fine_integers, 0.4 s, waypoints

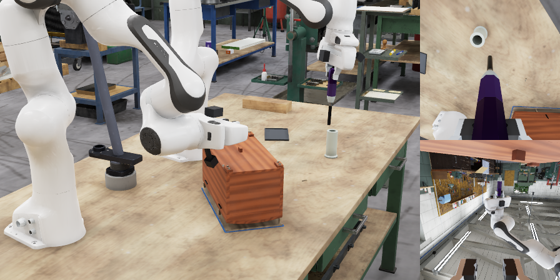R 425 -65 285, 25 96 -7, -97 25 -1, 25. L 517 530 311, -8 -8 -99, 71 -70 0, 28. Camera 1131 -1455 757, -46 83 -32, 88 48 -1
42525,-6515,28482,-10646,13730,9850,2468,51706,52964,31135,28574,11893,-1624,2774

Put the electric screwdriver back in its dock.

42527,-6520,28485,-10647,13730,9853,2468,51457,57102,28115,27153,14910,-1263,0
